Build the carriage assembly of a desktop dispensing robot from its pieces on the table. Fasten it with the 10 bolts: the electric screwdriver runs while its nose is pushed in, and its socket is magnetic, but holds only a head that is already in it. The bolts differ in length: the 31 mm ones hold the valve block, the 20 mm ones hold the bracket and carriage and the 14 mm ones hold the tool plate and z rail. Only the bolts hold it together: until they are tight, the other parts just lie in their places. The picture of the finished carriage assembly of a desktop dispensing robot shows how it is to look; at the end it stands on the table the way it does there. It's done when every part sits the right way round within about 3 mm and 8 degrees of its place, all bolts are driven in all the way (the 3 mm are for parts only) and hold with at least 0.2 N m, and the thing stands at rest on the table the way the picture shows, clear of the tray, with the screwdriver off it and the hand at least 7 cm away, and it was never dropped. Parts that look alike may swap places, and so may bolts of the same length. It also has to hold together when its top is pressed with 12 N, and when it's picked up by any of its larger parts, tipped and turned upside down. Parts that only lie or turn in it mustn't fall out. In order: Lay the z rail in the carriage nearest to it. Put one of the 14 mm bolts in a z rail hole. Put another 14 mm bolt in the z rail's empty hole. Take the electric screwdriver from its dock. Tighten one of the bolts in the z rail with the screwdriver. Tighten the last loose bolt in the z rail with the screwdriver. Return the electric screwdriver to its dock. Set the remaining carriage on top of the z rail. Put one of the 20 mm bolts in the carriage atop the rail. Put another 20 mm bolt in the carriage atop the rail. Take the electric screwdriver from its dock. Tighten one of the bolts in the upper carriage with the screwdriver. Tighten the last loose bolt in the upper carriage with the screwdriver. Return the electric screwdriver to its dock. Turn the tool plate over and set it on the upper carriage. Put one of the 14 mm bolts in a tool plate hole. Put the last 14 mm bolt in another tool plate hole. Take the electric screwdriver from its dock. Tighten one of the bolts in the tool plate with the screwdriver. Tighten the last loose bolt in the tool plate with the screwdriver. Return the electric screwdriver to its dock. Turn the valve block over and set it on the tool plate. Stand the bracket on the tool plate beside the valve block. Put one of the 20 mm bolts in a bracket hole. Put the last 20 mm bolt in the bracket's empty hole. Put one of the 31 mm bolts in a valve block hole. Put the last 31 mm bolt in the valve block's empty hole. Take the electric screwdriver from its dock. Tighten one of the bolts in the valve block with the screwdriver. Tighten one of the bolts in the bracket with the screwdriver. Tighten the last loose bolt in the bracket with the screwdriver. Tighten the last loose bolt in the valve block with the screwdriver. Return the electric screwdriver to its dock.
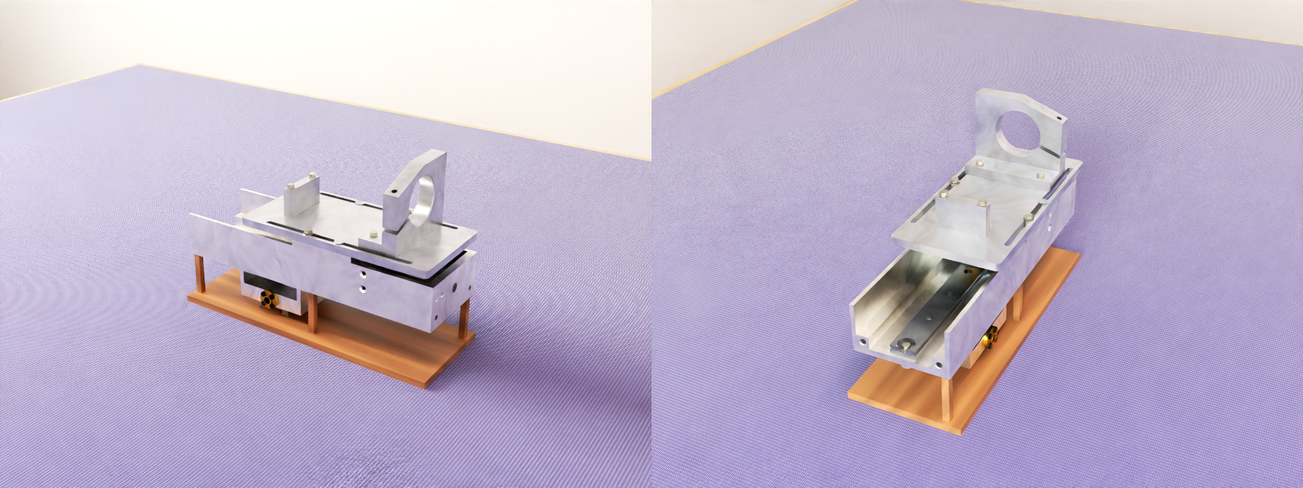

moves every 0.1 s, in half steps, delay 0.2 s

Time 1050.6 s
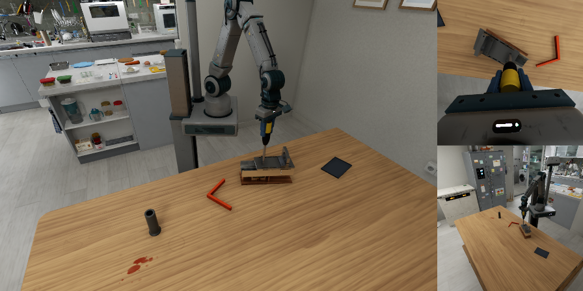C536 R550633455501600499421500439034e521519516

hold
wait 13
R501502502
R501490502
R495474497
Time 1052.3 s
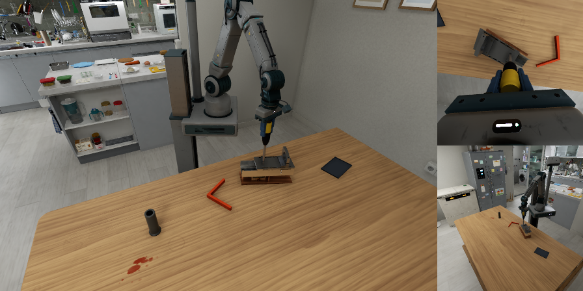C536 R550633455501600499421500439034e521519516

R483460490500504500500
R458454476500508500500
R433464460500512500500
R415476446500516500500
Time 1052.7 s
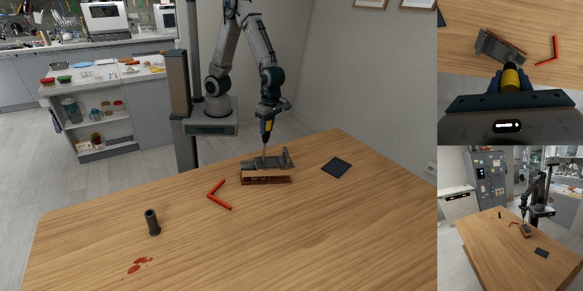C536 R550630454501600499421500439034e518518518

R409486440500520500500
R407492438500522500500
R405496439500522500500
R403498439500524500500
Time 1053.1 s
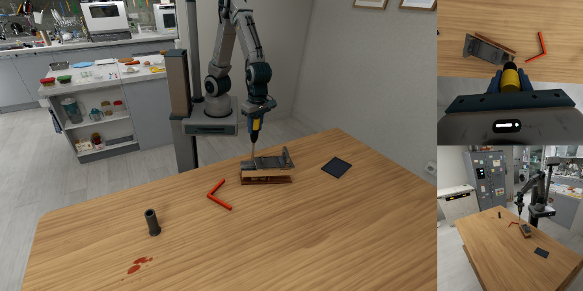C536 R533623444501600499414500448034e515518516

R401498440498526501500
R403498441498526501500
R404496445500526500500
R405498447501526502500
